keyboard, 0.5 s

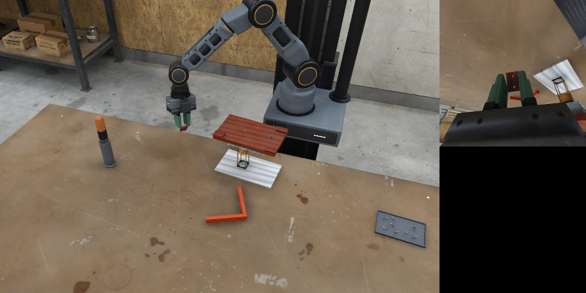R -136 837 1119, 2 97 -22, 87 9 49, 23. Base. Camera 979, 0 65 76, 100 0 0

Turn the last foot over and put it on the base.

> d61 r41 s6 i15 q9 j11 x23
